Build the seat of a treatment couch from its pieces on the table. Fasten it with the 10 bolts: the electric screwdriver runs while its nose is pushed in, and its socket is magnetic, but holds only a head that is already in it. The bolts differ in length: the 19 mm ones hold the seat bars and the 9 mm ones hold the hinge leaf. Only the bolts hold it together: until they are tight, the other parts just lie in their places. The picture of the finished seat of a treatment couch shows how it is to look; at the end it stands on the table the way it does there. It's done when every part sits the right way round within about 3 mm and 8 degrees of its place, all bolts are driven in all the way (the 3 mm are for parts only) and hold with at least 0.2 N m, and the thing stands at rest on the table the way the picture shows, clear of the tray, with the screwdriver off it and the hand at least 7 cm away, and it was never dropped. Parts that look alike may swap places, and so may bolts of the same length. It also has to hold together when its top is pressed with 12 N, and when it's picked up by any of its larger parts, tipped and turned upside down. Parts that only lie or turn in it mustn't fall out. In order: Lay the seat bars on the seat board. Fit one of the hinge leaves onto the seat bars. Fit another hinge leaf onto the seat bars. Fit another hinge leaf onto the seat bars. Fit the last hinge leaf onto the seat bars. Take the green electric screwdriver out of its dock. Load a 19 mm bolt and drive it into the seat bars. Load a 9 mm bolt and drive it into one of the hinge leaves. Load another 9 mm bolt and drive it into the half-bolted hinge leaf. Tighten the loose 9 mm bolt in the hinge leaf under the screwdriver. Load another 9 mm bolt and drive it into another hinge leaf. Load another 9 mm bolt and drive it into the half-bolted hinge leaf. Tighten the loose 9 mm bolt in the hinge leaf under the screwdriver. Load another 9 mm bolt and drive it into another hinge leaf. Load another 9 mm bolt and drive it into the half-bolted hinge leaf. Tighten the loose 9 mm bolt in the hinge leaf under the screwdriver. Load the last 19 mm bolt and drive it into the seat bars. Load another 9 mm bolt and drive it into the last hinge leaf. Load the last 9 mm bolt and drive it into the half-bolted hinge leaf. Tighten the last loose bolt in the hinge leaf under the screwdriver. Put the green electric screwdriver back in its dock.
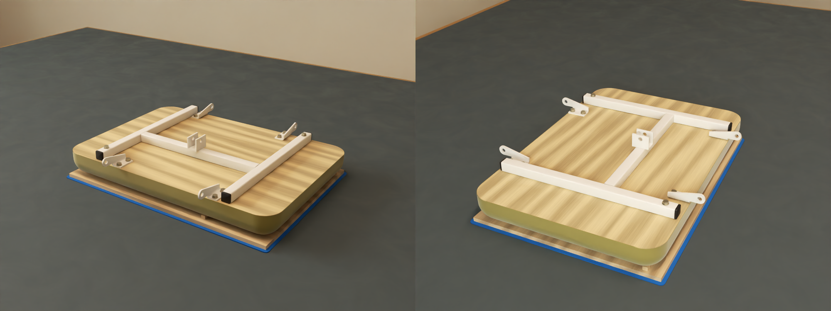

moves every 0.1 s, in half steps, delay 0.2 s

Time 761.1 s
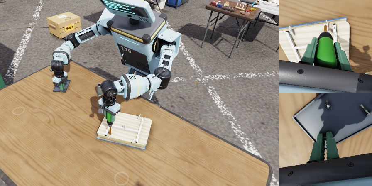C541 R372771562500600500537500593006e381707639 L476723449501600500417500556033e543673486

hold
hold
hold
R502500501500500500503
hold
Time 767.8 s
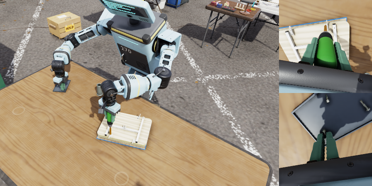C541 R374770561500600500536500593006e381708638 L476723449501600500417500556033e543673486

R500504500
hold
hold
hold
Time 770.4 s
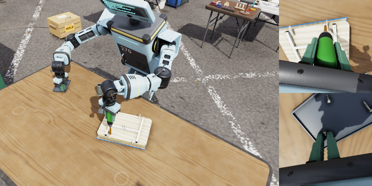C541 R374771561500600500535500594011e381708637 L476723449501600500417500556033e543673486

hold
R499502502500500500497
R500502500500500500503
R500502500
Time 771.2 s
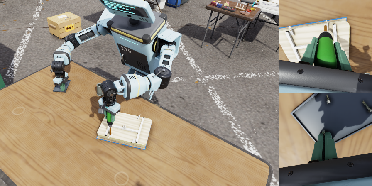C541 R374771561500600500535500594002e381708637 L476723449501600500417500556033e543673486

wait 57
L499500502
L501506503
L503512503
L502516505
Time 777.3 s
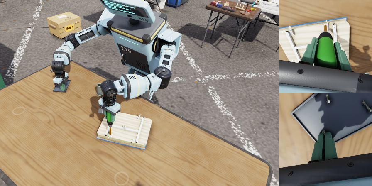C541 R374771561500600500535500594003e381708637 L476723449501600500417500556033e543673486

L500514504
L500510500
L500506500
L500502500
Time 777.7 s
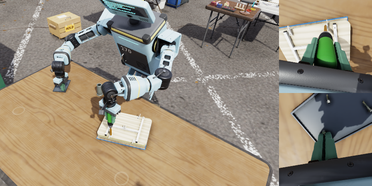C541 R374771561500600500535500594003e381708637 L476726450501600500417500557033e544675486

L498500499
L498504499
hold
L500504500
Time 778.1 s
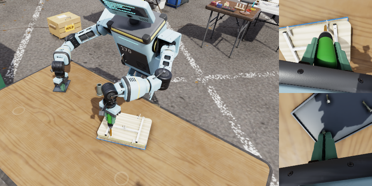C541 R374771561500600500535500594003e381708637 L476727450501600500417500556033e544675486

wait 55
L500502500
L501498498
L501496498
L503494499
L503496503
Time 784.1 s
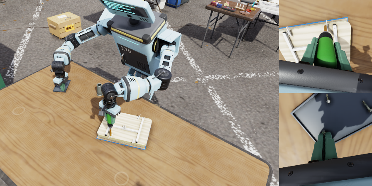C541 R374771561500600500535500594003e381708637 L476727450501600500418500557033e543675486

L501498503
L499502502
L498504499
L498506499
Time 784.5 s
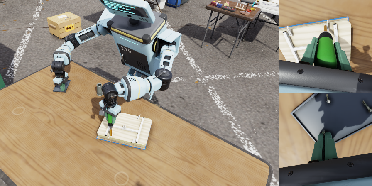C541 R374771561500600500535500594003e381708637 L476727450501600500417500556033e544675486

hold
L499500502
hold
hold
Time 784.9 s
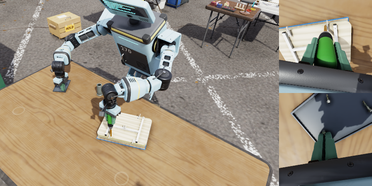C541 R374771561500600500535500594003e381708637 L476728450501600500417500556033e544676486

hold
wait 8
L498500499
L498502499
L497504501
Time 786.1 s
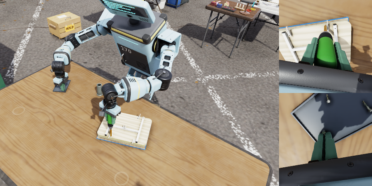C541 R374771561500600500535500594003e381708637 L476728450501600500417500556033e544676486

hold
hold
hold
hold
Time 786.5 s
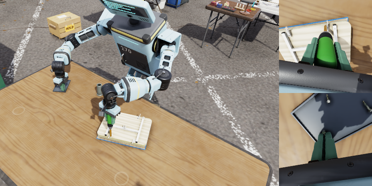C541 R374771561500600500535500594003e381708637 L476729450501600500417501556033e543676486

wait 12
L501504498
L502504496
L503502497
L503502497
hold
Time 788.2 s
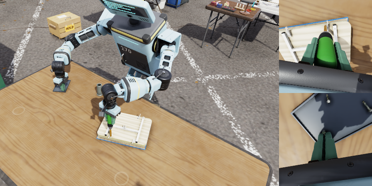C541 R374771561500600500535500594003e381708637 L476729450500600501417500557033e543676486

L501502498
L501502498
hold
hold
hold
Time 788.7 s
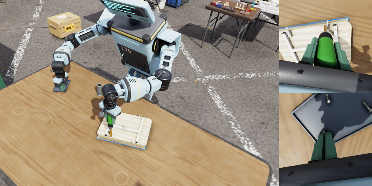C541 R374771561500600500535500594003e381708637 L476729450500600501417500556033e544676486

hold
hold
hold
hold
L501502498
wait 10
R500498500
R499492502
R501478498499504497500 L500502500
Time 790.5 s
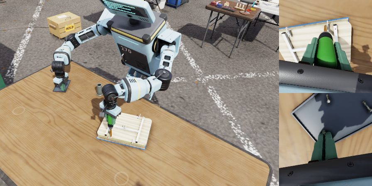C541 R374771561500600500535500594003e381708637 L476729450500600501417499556033e544676486

R510462493498514495500 L499502502
R523454488499526488500 L497504503
R536450483497544481500 L497506503
R547454477498558475500 L497510503
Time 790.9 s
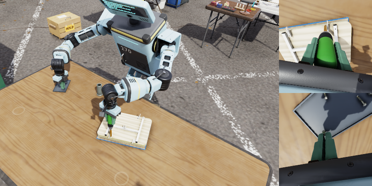C541 R375765561503600499542500591003e380707638 L476729450500600500417500556033e544676486

R553464475500566470500 L499510502
R552474473504568467500 L500510500
R550482472507566466500
R550488472511566466500 L500510500
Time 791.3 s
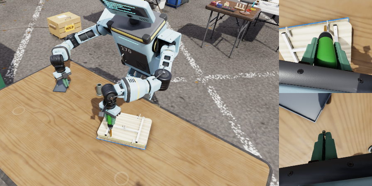C541 R387755555524597492580485558003e381708636 L476729450501600500417501556033e544677486

R550492472514566463500
R550494472517564462500e511516490 L498510499
R549498474522560461500
R549496474524558460500
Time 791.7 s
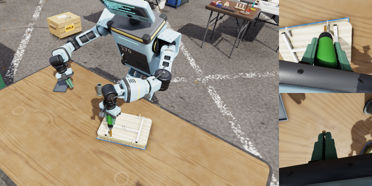C541 R398753549544589485590458512003e384713633 L476730450501600500417501556033e544677486

R551494475527558459500
R551490475530556458500 L500508500
R552486473532552457500
R550484472535550456500
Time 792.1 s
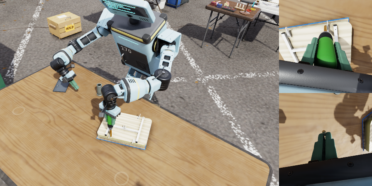C541 R409751543562576479568435464003e388718631 L476730450501600500417501556033e543677486

R548482471537548455500
R549482474542544455500 L500510500
R551480475543540453500
R549480474545538452500
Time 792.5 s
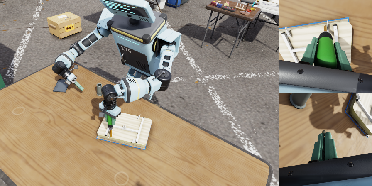C541 R419748538574562474531434431003e391721628 L476730450501600500417500556033e544677486

R549480474548534451500e515516487
R551478475548532451500 L498506499
R548478476548528451500 L498504499
R546480475546522457500 L498500499
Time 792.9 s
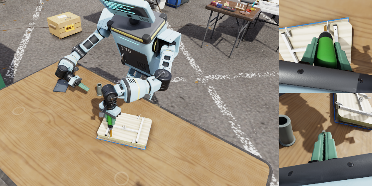C541 R430744533586542471489460409003e395725625 L476730450501600500417500556033e544677486

R541486477537516466500 L500500500
R536492483524510476500
R525498489512504488500
R513500495 L497502501
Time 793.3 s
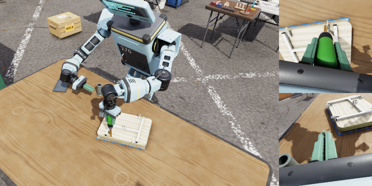C541 R440740528591526468468496405003e399729622 L476729450501600500417500556033e544677486

hold
hold
hold
hold
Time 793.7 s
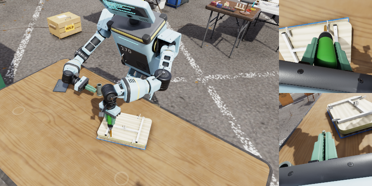C541 R443740527592524468467500406003e400730621 L476729450501600500417501556033e543677486

hold
hold
hold
hold
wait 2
